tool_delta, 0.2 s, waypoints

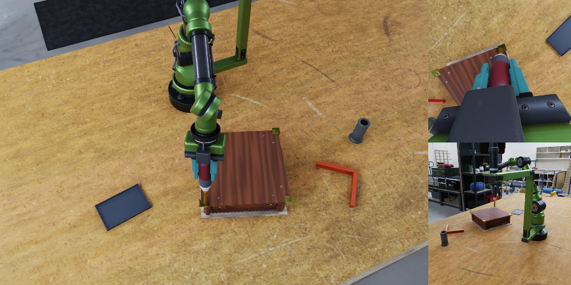R -16 863 518, -1 98 -21, -99 1 12, 33. Camera 1097, 1 81 58, 100 -1 0

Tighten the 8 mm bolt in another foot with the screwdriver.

R482503500503515502490
